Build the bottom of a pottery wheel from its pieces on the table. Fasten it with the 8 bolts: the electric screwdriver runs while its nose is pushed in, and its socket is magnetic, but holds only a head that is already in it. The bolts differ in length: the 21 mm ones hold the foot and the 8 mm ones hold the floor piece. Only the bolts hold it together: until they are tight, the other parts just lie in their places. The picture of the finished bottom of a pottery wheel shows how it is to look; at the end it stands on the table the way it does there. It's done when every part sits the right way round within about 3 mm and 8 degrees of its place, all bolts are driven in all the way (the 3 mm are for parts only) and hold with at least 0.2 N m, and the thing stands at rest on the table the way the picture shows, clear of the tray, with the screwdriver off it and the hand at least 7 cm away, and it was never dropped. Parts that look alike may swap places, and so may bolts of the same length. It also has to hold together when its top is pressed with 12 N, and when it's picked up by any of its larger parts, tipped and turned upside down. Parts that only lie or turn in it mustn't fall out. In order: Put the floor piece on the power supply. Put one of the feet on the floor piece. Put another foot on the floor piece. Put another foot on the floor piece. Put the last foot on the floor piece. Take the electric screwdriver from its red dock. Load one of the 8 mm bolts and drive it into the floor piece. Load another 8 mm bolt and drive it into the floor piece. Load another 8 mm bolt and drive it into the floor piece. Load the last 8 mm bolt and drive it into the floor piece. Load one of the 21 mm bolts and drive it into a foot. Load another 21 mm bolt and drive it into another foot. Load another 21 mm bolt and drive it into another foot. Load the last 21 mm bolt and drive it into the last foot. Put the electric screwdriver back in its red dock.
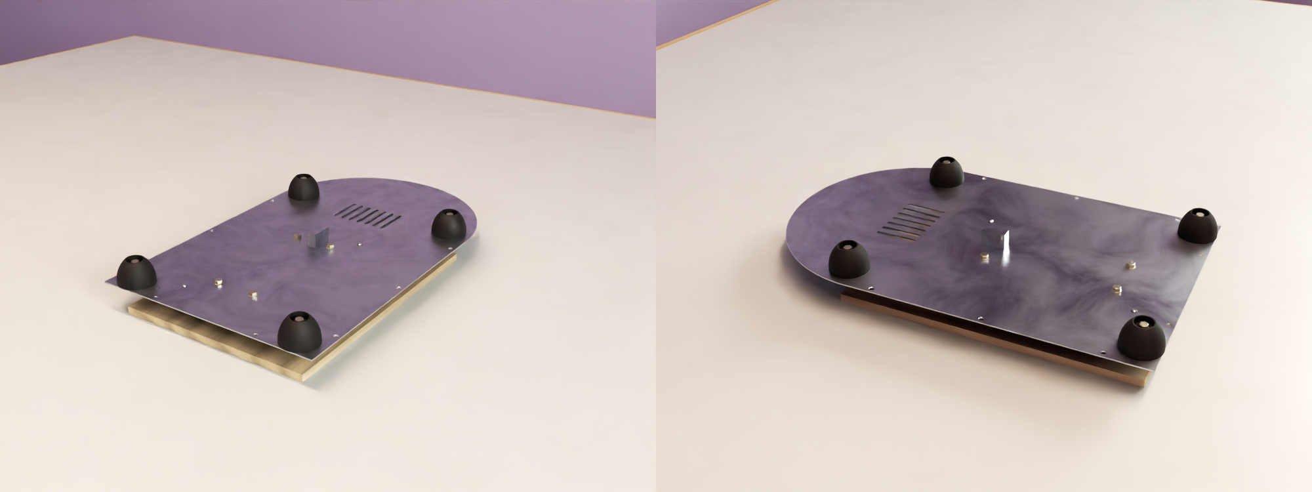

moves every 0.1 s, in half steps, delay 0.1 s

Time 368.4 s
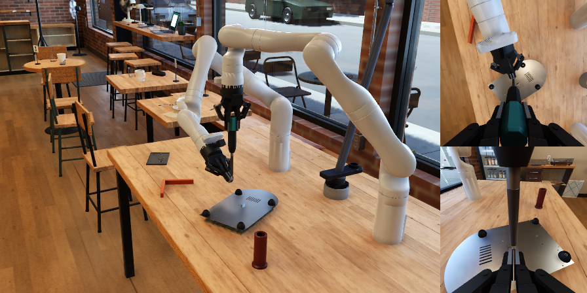C521 R506678632551551431420500441002e481571728 L508626629500600500595500532027e572553586

L500502500
hold
L500500500
L500500500
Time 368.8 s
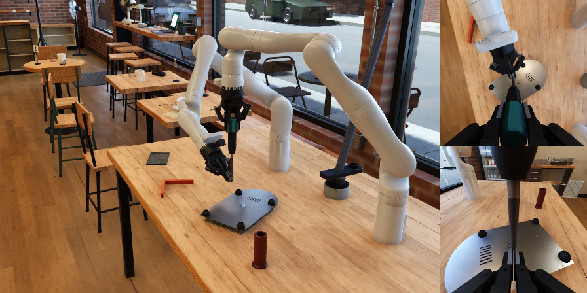C521 R506677632551551431420500441002e481571728 L508627629500600500595500532027e572553585

L500502500
hold
hold
L500500500
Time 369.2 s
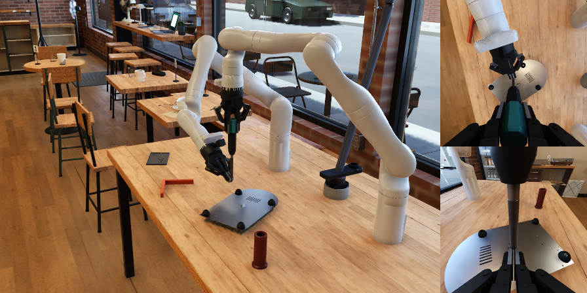C521 R506678632551551431420500441002e481571728 L508628629500600500595500532027e572553585

hold
L500502500
L500502500
hold
hold
L500502500
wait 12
L500502500500502500500
L500502500500514500500
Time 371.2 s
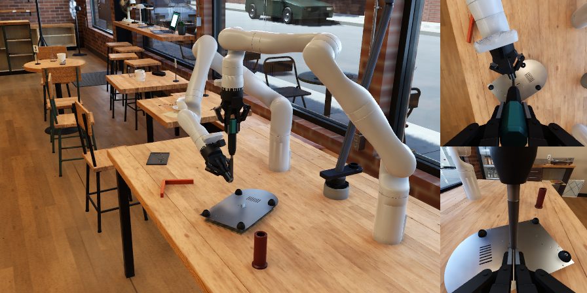C521 R506678632551551431420500441002e481571728 L508628629500600500595500532027e572553585

L500502500500520500500
L500502500500502500500
L500500500500480500500
L500500500500470500500
